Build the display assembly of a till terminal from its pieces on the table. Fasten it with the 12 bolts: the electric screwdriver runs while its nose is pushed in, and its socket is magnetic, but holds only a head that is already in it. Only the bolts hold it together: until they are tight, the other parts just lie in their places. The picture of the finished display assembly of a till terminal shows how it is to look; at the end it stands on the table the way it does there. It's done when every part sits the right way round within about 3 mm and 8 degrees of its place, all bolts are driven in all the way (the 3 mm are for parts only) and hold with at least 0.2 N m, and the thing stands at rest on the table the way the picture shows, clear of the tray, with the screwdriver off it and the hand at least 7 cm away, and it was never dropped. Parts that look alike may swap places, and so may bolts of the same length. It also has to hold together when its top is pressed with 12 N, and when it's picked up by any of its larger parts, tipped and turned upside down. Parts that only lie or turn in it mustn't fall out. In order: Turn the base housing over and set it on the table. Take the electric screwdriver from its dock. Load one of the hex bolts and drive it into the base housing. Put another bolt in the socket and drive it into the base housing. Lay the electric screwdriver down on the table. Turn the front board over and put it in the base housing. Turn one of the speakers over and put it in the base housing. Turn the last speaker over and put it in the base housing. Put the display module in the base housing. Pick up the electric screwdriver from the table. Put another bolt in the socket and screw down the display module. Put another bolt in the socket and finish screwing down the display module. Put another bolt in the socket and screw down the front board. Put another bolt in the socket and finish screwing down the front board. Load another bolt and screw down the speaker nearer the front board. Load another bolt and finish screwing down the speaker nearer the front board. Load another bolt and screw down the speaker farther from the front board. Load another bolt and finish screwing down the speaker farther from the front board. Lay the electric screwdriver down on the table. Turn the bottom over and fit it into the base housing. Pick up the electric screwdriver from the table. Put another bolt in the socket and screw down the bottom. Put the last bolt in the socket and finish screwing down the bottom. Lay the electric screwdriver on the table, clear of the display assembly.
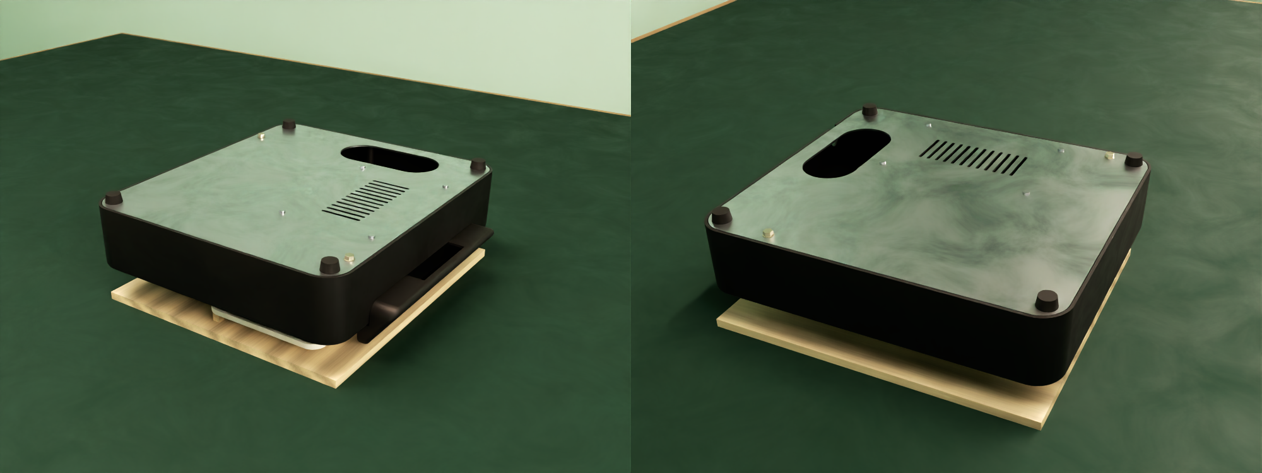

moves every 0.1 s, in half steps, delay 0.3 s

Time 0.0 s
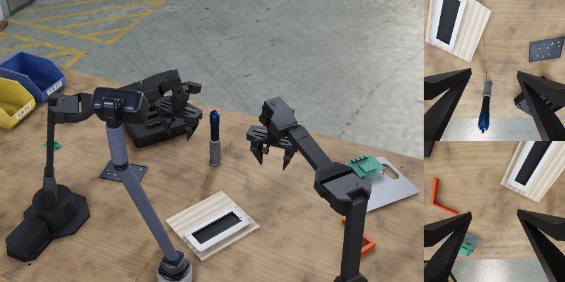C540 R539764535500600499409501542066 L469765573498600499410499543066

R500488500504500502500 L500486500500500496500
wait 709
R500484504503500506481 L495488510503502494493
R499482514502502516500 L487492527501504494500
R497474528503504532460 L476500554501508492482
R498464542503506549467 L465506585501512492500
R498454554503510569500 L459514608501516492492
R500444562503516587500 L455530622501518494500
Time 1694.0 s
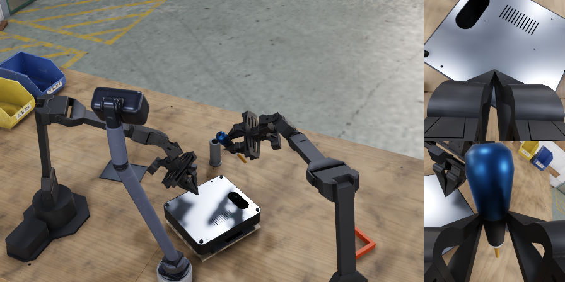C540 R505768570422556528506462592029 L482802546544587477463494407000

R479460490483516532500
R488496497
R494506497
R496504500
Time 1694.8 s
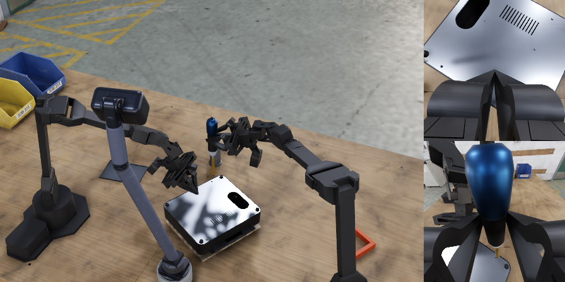C540 R494760568411530533535500594029 L482802546544587477463494407000

hold
hold
hold
hold
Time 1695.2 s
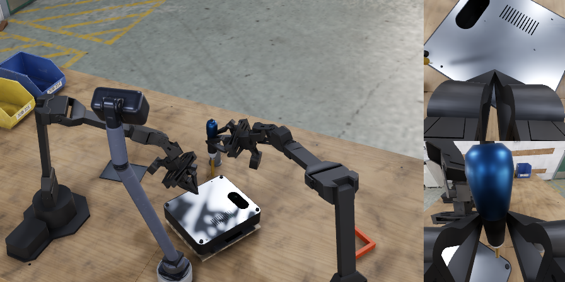C540 R494762568411530534535501594029 L482802546544587477463494407000

hold
hold
hold
hold
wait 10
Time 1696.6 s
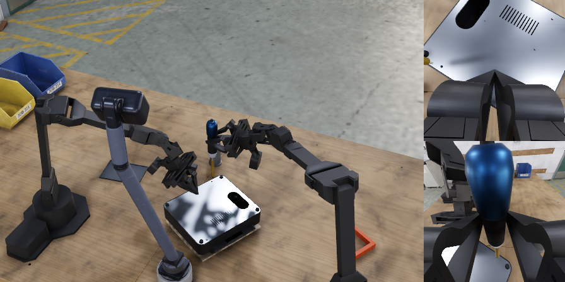C540 R494762568411530534535501594029 L482802546544587477463494407000

hold
hold
hold
hold
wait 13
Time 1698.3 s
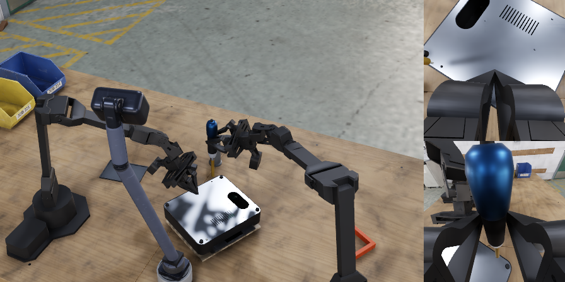C540 R494762568411530534535501594029 L482802546544587477463494407000

hold
hold
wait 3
L506484503
R496482498 L509480533499486494500
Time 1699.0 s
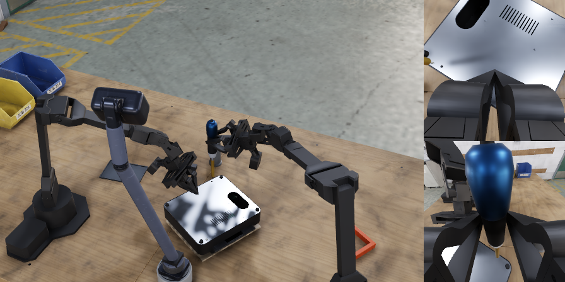C540 R494762568411530534535501594029 L482802546544587477463494407000

R494490495 L514476578495468493500
R494494495 L515474592495462493500
R494492495 L513474572
R494490497
R494488497 L511476507
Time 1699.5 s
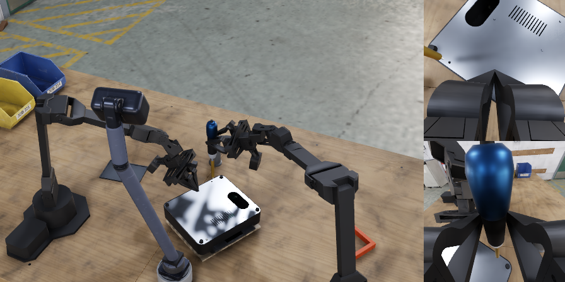C540 R494763568411530534535500594029 L482802552546586479471492405000

R496488498
R496488498
R496486500
R494484499
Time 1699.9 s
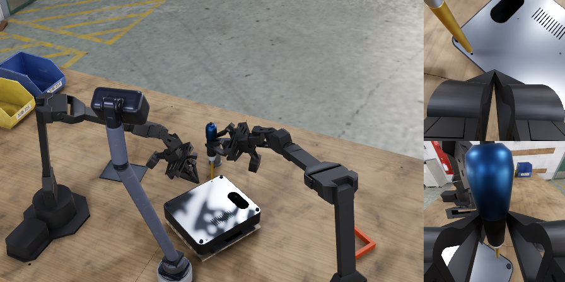C540 R493764567411530534535501594029 L482801558547586482479491403000

hold
R492482497
hold
hold
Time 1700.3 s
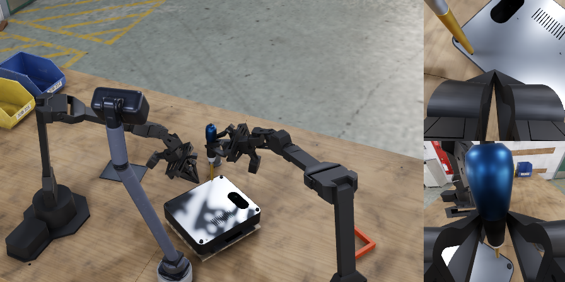C540 R493765567411530534535501593029 L482801558548586482479491403000

R500478502
R505474509
R509472513
hold
R503466508
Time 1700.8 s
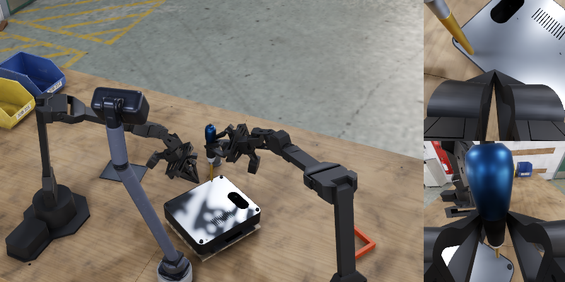C540 R493766567411530534535500594029 L482801558548586482479491403000

R496464504
R494464501
hold
hold
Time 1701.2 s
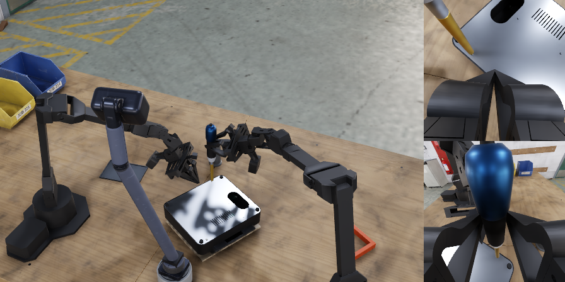C540 R493766568411531533535502594029 L482801558548586482479491403000

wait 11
R498466500
R498468498
R498472498
R498474498
R500478500
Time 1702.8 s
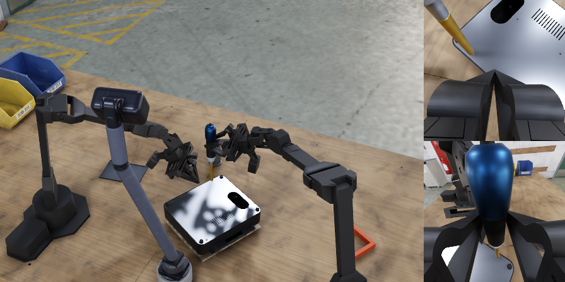C540 R493766568411531533535502594029 L482801558548586482479491403000

R502478504
R502478504
hold
R498470500
R492462495
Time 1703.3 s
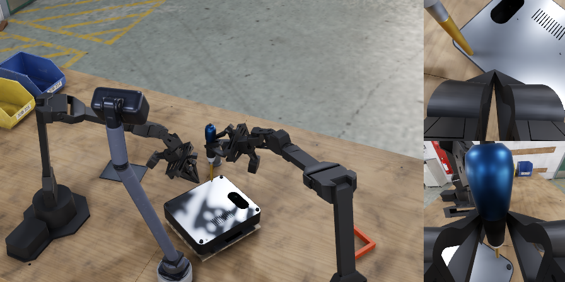C540 R493766568411530533535501594029 L482801558548586482479491403000

R490460495
hold
R498462502
R505468507
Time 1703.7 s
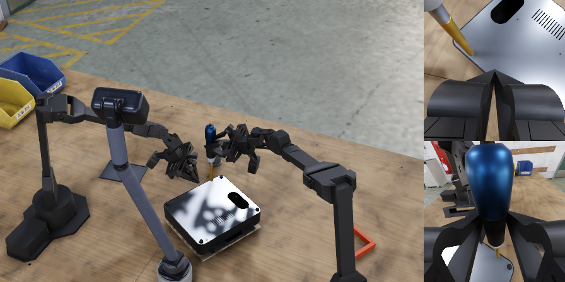C540 R492766568411531533536502593029 L482801558548586482479491403000

R507470509
R507470509
R500464500
R495456489
R493454489
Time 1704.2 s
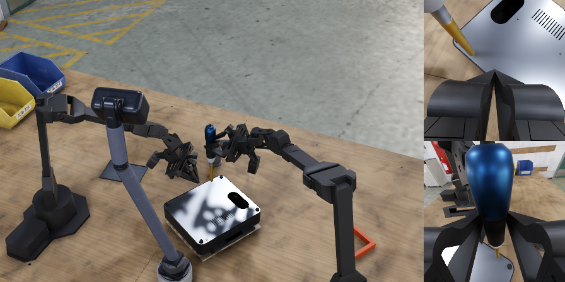C540 R493766568411531533535502594029 L482801558548586482479491403000

R495456487
R499460490
R505462492
R505464494
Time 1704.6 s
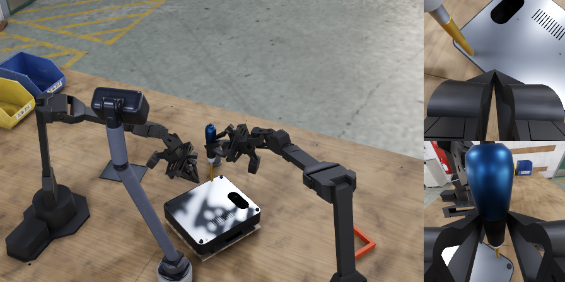C540 R493766568411531533536502593029 L482801558548586482479491403000

hold
hold
hold
hold
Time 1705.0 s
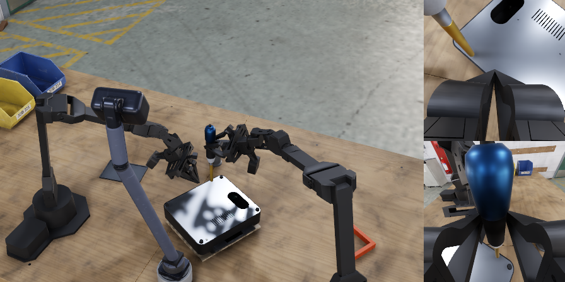C540 R492767568411531533535501593029 L482801558548586482479491403000

hold
hold
hold
hold
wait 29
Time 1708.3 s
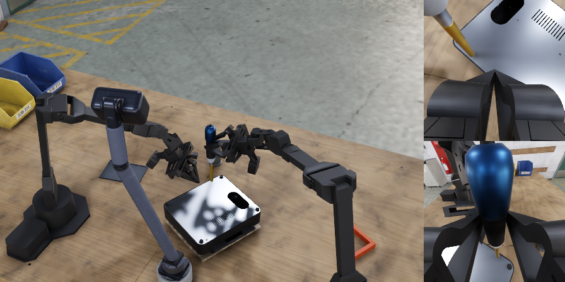C540 R493767568411531533535501594029 L482801558548586482479491403000

hold
hold
hold
hold
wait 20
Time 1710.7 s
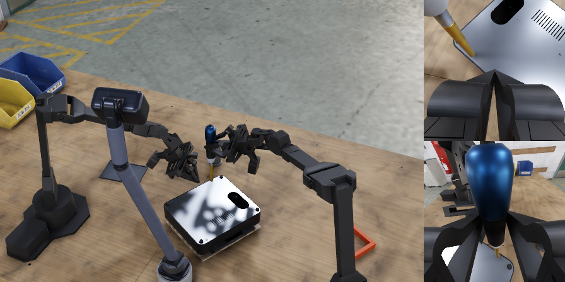C540 R493767568411531533535501594029 L482801558548586482479491403000

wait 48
R504466496
R504472496
R504476496
R504478496
R504480496
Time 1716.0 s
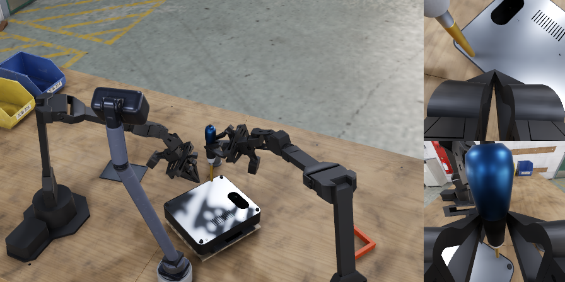C540 R493767567411531533535501594029 L483801558548586482479491403000

R502482496
R503484494
R503486494
R503488494
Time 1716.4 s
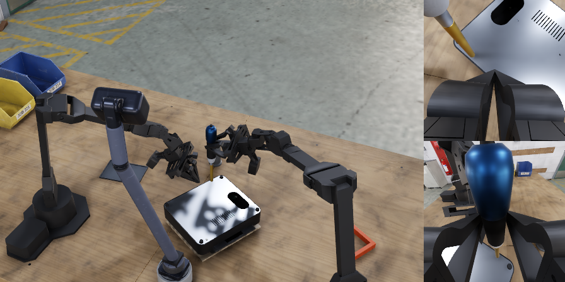C540 R493767568411530534536502593029 L483801558548586482479491403000

hold
R501488494
hold
R501490494
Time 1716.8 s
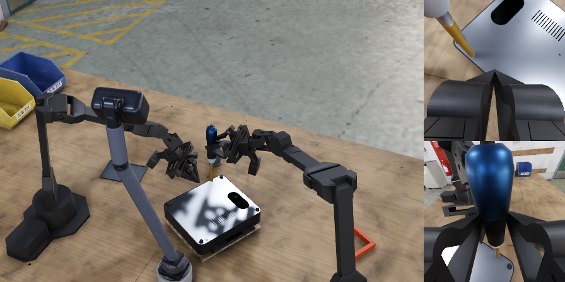C540 R493767568411529534536502593029 L483801558548586482479491403000

hold
R501490494
R501492492
R501494492
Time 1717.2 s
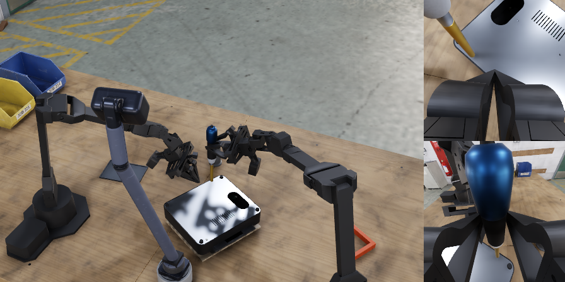C540 R493767568411529534536502593029 L483801558548586482479491403000

hold
R501496494
R503498494
R503500494
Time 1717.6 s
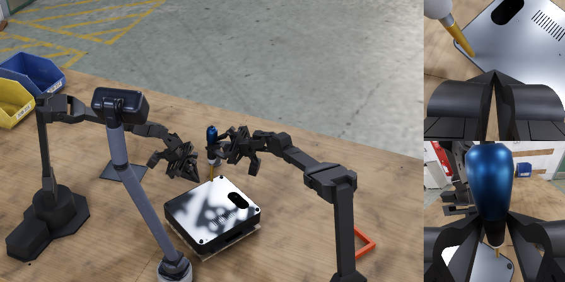C540 R493767567410528534536501593029 L483801558548586482479491403000

R503502494
R502504496
R500506498500498498500
R498508500
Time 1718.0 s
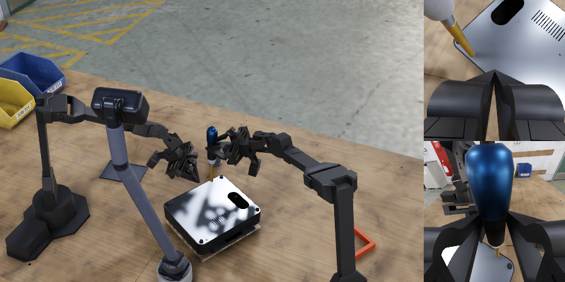C540 R494768567410528534536501593029 L483801558548586482479492403000

R496510500498498496500
hold
R496510502
R496510502496500496500 L507486495500502496500
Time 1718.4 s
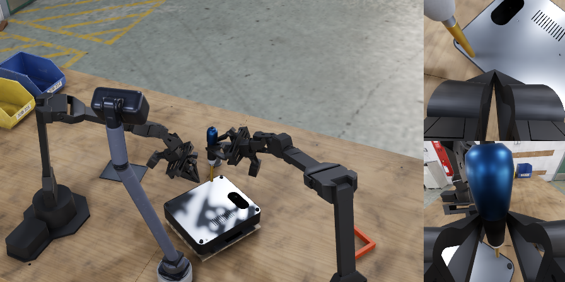C540 R494768567410528534536500593029 L483801558548586482479492403000

R496512504 L506498484500506498500
R496512504496500496500 L504504476500508498500
R496512504496498496500 L503508470502512500500
R496512502497498494500 L501508470502512500500
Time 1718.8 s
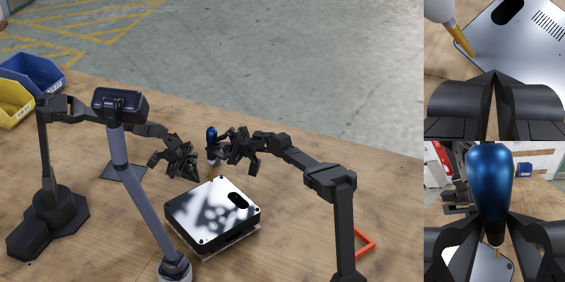C540 R493768567410529534535501594029 L483801558548586482479492403000

R494514501 L499506470502512498500
L497504472502510498500
R498514502 L499502472500510498500
R498514500498500496500 L499500472500510498500
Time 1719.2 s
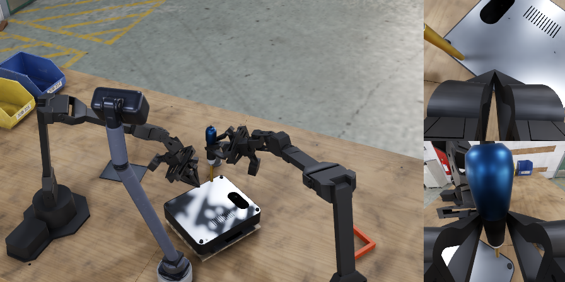C540 R493768568411530533535502594029 L483802554546586480473492404000

L501502472500510498500
L501504474500510500500
L500504476500508500500
R500512500 L502504484500506498500
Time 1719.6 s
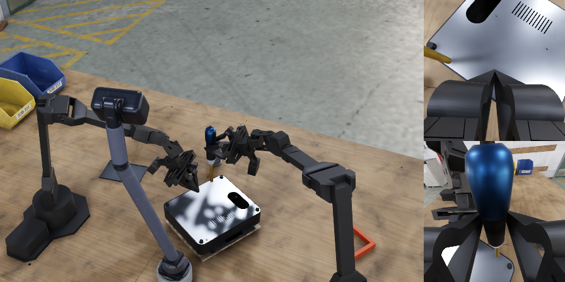C540 R493768568411531533535502594029 L482803550545586478467493406000

L501506490500504498500
R500512500 L501510494
L496512496500500502500
L494514495
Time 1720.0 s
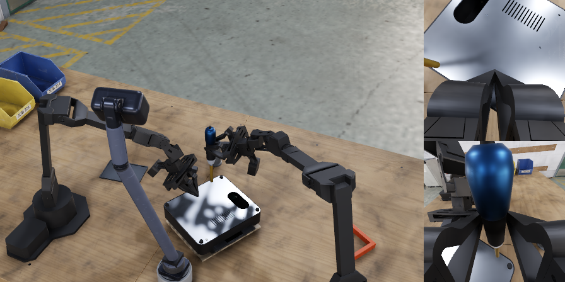C540 R492769568411531533535502593029 L482805547544586476463493407000

hold
hold
hold
L494514495502502504500
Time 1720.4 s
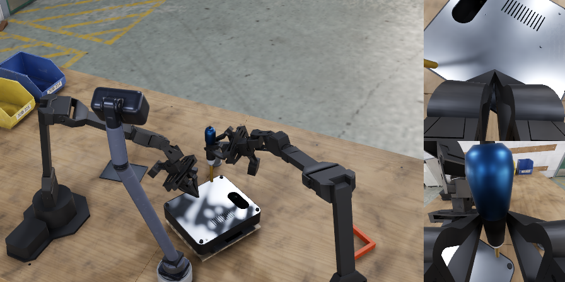C540 R492769568411531533535502594029 L482805547545586476463493407000

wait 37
R500508500
R500486496504500500500
R501458490512500505500 L492514495
R501432488515500510500
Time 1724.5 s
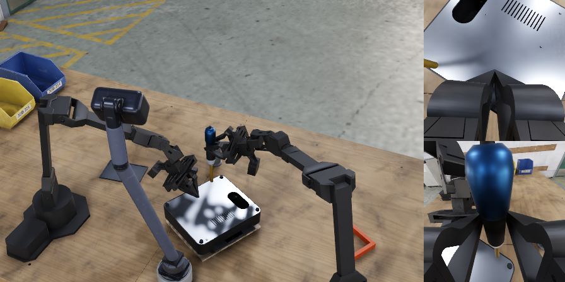C540 R492769568411531533535502594029 L482805547545586476463494407000

R497412488519500510500
R495404489
R495398489
R495398489515498508500
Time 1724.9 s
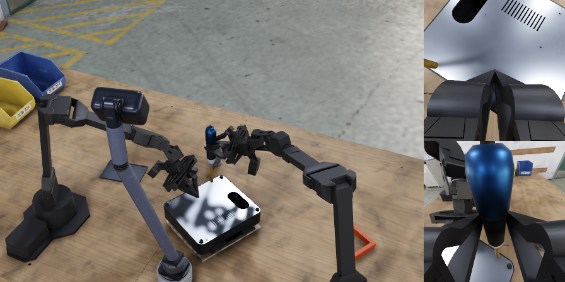C540 R493767568411530534536501593029 L482805547545586476463494407000

R497408490512498505500 L492510495
R503414492512498503500 L498482496500502500500
R511406493514498499500 L506446499501502494514
R524410496525492489500 L513422507493504489508
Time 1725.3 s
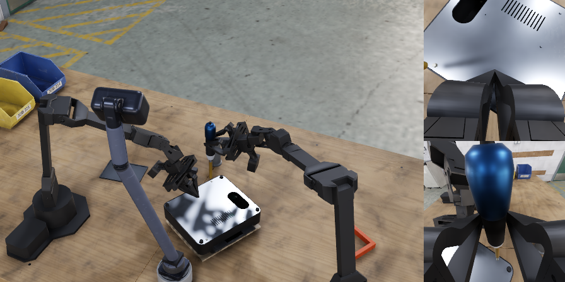C540 R492763567411529534536500593029 L482805547545586476463494407000

R540430500537486476500 L524402523486506482507
R559472510547478457500 L533406550470510475500
R575512518552472443500 L539422574457512471500
R586534521557464431500 L545426593448510456500
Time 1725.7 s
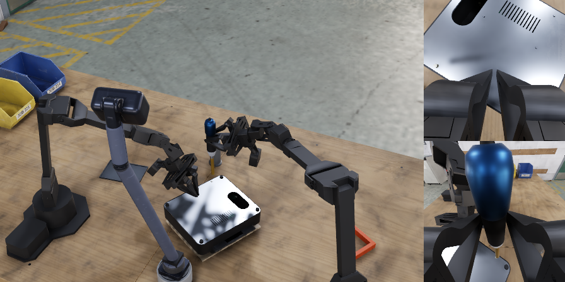C540 R493759567411533532532496595029 L482802546544586474462492408006

R596550524558458424500 L548432603445504444500
R602558525557454417500 L550428606451494429500
R608558525555450417500 L550428606460482420500
R608562525551446417500 L546432599470472419500
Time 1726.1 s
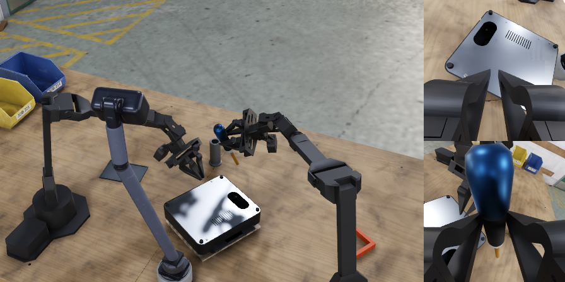C540 R505766569421554529508463593029 L487792557553571453451479415011

R608566525545444418500 L537444588479466426500
R606574525538444421500 L529452573486468438500
R602580525532442423500 L520458558489472451500
R598586524526442424500 L514468544492480465500
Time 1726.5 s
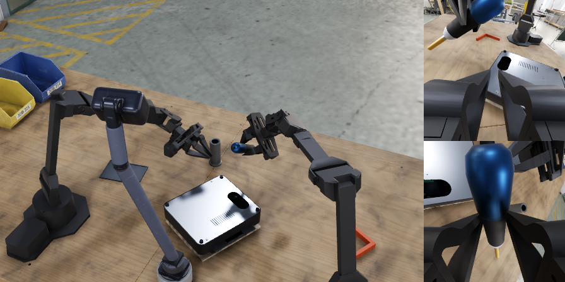C540 R522780572445579527460447575029 L494783574579532447449485415011

R594590524521444428500 L509476529494486477500
R584582521517450433500 L506484519
R573570517514456443500 L503488508497496492500
R555560516513466455500
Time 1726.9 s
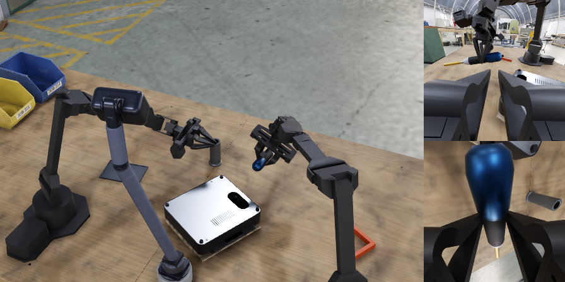C540 R538795575474593526419465546029 L498778583591508458459493409011

R539556514509474469500
R521554512508484481500
R509554511
R503542508
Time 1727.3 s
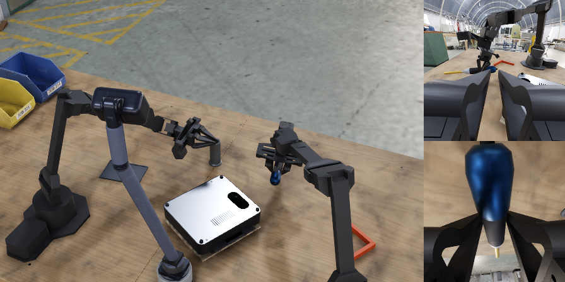C540 R550809577498596528403491524029 L498778584592504460461493408011

R499528508
R497510508
R497498508
hold
